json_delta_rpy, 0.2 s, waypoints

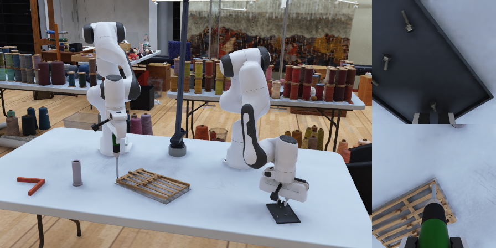R 438 -180 221, 0 0 -100, -80 -60 0, 32. L 479 563 24, 0 0 -100, -38 -92 0, 9. Camera 1976 465 808, -93 -20 -30, -21 98 2

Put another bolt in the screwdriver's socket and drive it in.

{"right": {"position": {"x": 0.0, "y": 0.0, "z": -2.0}, "rotation": {"roll": 0.1, "pitch": 0.1, "yaw": 0.1}, "grip": 0.00}, "left": {"position": {"x": -1.2, "y": -0.8, "z": -6.0}, "rotation": {"roll": 0.0, "pitch": -0.1, "yaw": 0.0}, "grip": 0.12}}
